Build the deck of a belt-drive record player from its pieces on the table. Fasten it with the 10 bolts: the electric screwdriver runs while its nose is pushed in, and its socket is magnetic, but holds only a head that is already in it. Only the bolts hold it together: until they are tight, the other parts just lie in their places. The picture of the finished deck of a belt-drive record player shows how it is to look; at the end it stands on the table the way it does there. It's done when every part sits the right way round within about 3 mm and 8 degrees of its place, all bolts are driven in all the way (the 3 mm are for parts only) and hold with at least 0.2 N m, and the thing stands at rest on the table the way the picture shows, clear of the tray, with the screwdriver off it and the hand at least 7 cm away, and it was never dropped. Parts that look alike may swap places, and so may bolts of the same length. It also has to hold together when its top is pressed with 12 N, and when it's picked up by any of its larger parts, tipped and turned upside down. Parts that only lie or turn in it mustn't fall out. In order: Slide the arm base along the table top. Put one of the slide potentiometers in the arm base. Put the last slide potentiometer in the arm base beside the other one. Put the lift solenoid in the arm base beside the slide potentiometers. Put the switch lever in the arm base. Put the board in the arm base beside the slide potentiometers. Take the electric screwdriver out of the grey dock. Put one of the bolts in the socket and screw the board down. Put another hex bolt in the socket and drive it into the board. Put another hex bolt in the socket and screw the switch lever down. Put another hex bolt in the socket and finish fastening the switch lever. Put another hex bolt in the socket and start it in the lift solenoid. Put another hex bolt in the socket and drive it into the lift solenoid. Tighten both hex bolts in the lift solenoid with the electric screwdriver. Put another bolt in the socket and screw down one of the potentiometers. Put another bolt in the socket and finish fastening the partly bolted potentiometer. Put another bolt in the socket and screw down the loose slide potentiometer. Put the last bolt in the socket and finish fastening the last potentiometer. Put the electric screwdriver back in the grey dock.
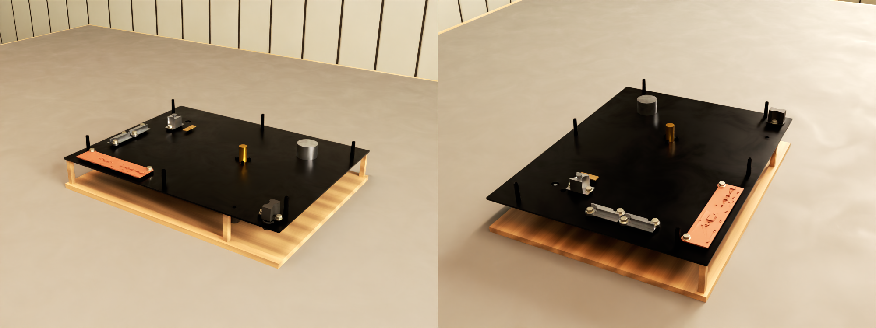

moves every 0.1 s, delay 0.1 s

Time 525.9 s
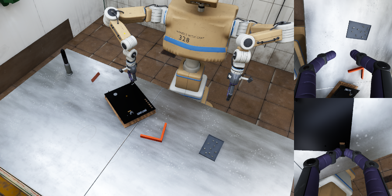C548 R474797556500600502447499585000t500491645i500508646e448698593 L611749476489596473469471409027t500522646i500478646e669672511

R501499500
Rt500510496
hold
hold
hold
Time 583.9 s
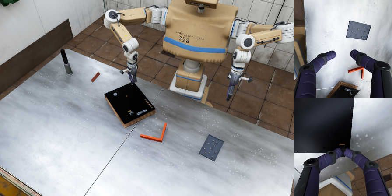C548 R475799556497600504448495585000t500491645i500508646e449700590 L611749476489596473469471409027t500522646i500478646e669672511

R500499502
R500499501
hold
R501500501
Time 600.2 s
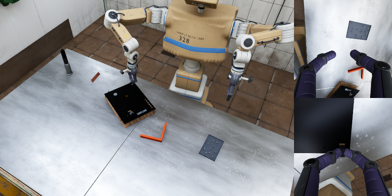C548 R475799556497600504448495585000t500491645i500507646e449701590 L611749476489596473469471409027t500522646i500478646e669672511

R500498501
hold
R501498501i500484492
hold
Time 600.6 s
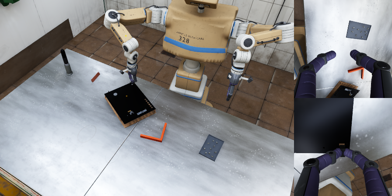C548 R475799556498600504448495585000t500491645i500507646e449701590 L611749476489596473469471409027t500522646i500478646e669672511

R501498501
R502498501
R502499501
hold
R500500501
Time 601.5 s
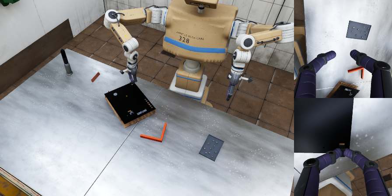C548 R475799556498600504448495585000t500491645i500507646e449701590 L611749476489596473469471409027t500522646i500478646e669672511

hold
hold
R501500502t500509496
hold
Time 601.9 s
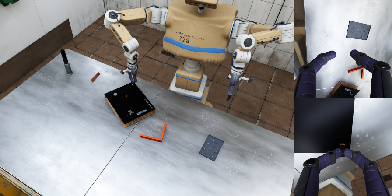C548 R475799556497600504448495585000t500491645i500507646e450701590 L611749476489596473469471409027t500522646i500478646e669672511

R500499502
hold
R500499500
hold
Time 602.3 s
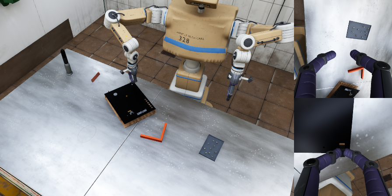C548 R475799556498600504448495585000t500491645i500507646e449701590 L611749476489596473469471409027t500522646i500478646e669672511

hold
hold
R501500501
hold
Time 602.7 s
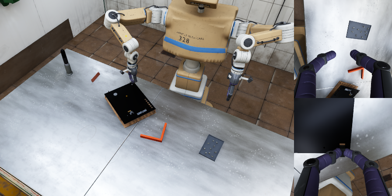C548 R475799556498600504448495585000t500491645i500507646e450701590 L611749476489596473469471409027t500522646i500478646e669672511

hold
hold
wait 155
R500498501
R501497501
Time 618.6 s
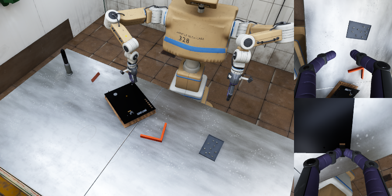C548 R475799556497600504448495585000t500491645i500507646e449701590 L611749476489596473469471409027t500522646i500478646e669672511

R501497502499500501500
R500497502499500502500
R500498502499500502500
R500499501
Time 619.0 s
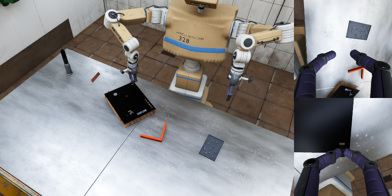C548 R475799556496600503448495585000t500491645i500507646e450700590 L611749476489596473469471409027t500522646i500478646e669672511

R500500501
hold
hold
hold
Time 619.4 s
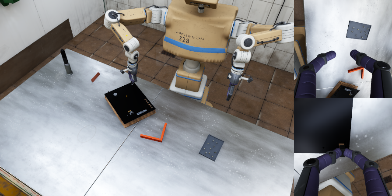C548 R475799556495600503448495585000t500491645i500507646e449701590 L611749476489596473469471409027t500522646i500478646e669672511

R500499501
hold
R500499500
R500500500
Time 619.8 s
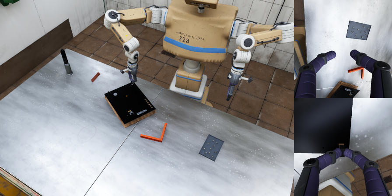C548 R475799556495600503448495585000t500491645i500507646e449701590 L611749476489596473469471409027t500522646i500478646e669672511

R501500501
R502500502
hold
hold
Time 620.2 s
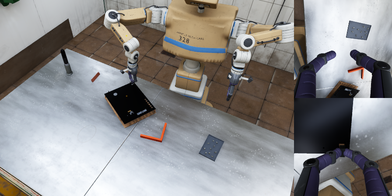C548 R475799556495600503448495585000t500491645i500507646e450701590 L611749476489596473469471409027t500522646i500478646e669672511

R500500501
hold
R500499501i500485493
R500499500
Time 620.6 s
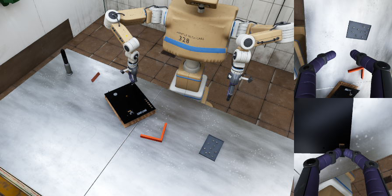C548 R475799556495600503448495585000t500491645i500507646e450701590 L611749476489596473469471409027t500522646i500478646e669672511

hold
R501500502
hold
R500500502
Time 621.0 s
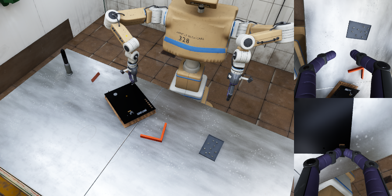C548 R475799556495600503448495585000t500491645i500507646e449701590 L611749476489596473469471409027t500522646i500478646e669672511

hold
hold
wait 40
Rt500510496
hold
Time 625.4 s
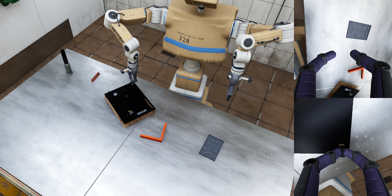C548 R475799556495600503448495585000t500491645i500507646e449701590 L611749476489596473469471409027t500522646i500478646e669672511

hold
hold
Ri500486493
hold
hold
hold
Ri500486494
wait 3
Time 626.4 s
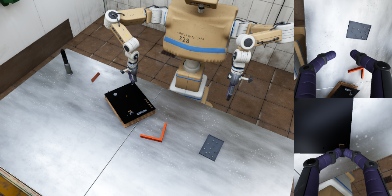C548 R475799556495600503448495585000t500491645i500507646e449701590 L611749476489596473469471409027t500522646i500478646e669672511

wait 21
Rt500510495
hold
hold
hold
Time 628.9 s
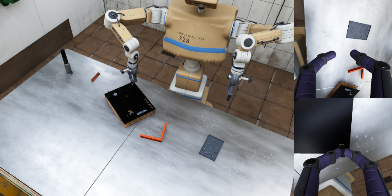C548 R475799556495600503448495585000t500491645i500507646e449701590 L611749476489596473469471409027t500522646i500478646e669672511

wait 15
Rt500510496
hold
hold
hold
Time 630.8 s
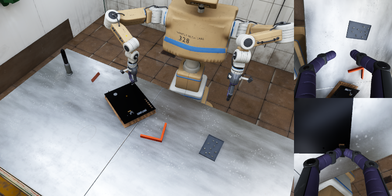C548 R475799556495600503448495585000t500491645i500507646e449701590 L611749476489596473469471409027t500522646i500478646e669672511

hold
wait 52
R500498501
R501497502500500501500
R502498501498500502500
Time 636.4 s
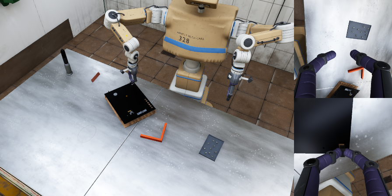C548 R475799556495600503448495585000t500491645i500507647e450701590 L611749476489596473469471409027t500522646i500478646e669672511

R502499500498500503500
R501499501
hold
hold
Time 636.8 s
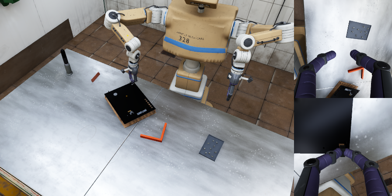C548 R475799556492600502448495585000t500491645i500507647e450701589 L611749476489596473469471409027t500522646i500478646e669672511

hold
hold
hold
R500500500
hold
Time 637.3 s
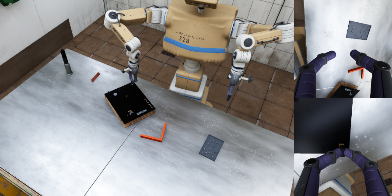C548 R475799556492600502448495585000t500491645i500507647e450701589 L611749476489596473469471409027t500522646i500478646e669672511

R501500501
R502500501
hold
hold
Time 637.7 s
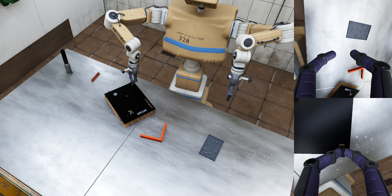C548 R475799556492600502448495585000t500491645i500507647e450701589 L611749476489596473469471409027t500522646i500478646e669672511

hold
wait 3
R501500500
hold
R501500501
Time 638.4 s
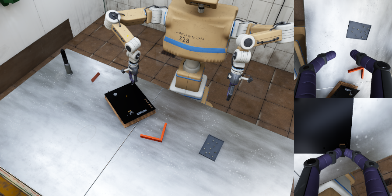C548 R475799556492600502448495585000t500491645i500507647e450701588 L611749476489596473469471409027t500522646i500478646e669672511

Ri500485493
R500499502
hold
R500500501
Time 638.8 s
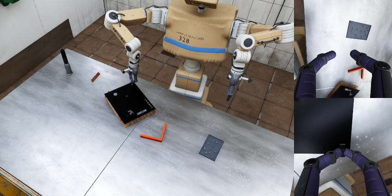C548 R475799556492600502448495585000t500491645i500508647e450701589 L611749476489596473469471409027t500522646i500478646e669672511

hold
hold
hold
hold
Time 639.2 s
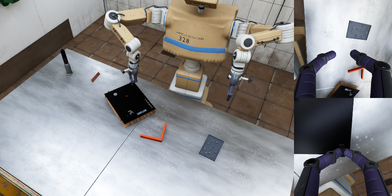C548 R475800556492600502448495585000t500491645i500508647e450701589 L611749476489596473469471409027t500522646i500478646e669672511

hold
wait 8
R500500501
R500501501
R501501501
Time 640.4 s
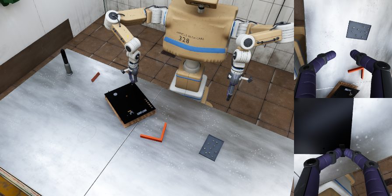C548 R475800556492600502448495585000t500491645i500507647e450701589 L611749476489596473469471409027t500522646i500478646e669672511

R501501501
R501501501
R500501501
R500501501
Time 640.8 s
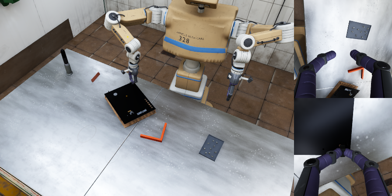C548 R475801556492600502448495585000t500491645i500507647e450702588 L611749476489596473469471409027t500522646i500478646e669672511

R500501502
R500501502
R500499501
hold
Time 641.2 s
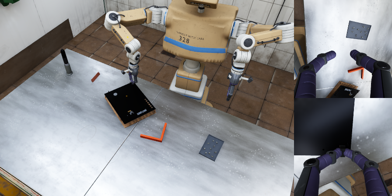C548 R475801556492600501448495585000t500491645i500507646e450702588 L611749476489596473469471409027t500522646i500478646e669672511

hold
hold
hold
hold
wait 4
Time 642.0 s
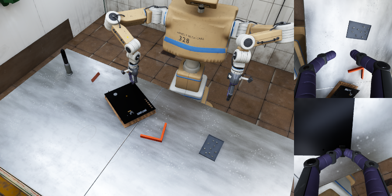C548 R475801556492600502448495585000t500491645i500507646e450702588 L611749476489596473469471409027t500522646i500478646e669672511

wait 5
R501499502
R500500502
hold
R500501502
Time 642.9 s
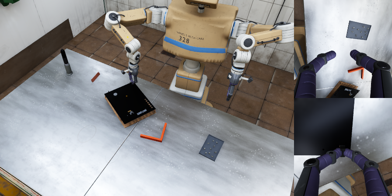C548 R475801556492600501448495585000t500491645i500507646e450702588 L611749476489596473469471409027t500522646i500478646e669672511

hold
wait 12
R500500502t500505498i500492497
R500499502t500501500i500499500
Rt500498500i500502500
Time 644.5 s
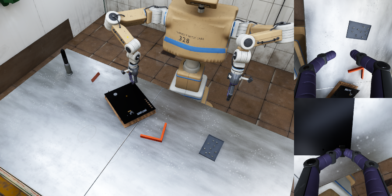C548 R475801556492600501448495585001t500490646i500507647e450702589 L611749476489596473469471409027t500522646i500478646e669672511

Rt500497500i500504500
Rt500494500i500508500
Rt500494500i500507500
R501496500t500495500
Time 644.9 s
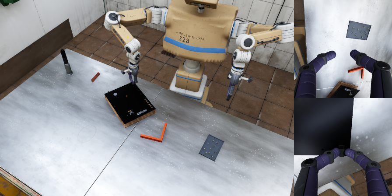C548 R475801556492600502448495585013t500484646i500514647e450702589 L611749476489596473469471409027t500522646i500478646e669672511

R501490500t500499500
R502486501t500501500
R502484501
R502486501
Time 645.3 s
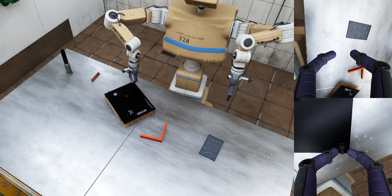C548 R475797556492600501448495585016t500483646i500516647e450699590 L611749476489596473469471409027t500522646i500478646e669672511

hold
hold
hold
R500498501
hold
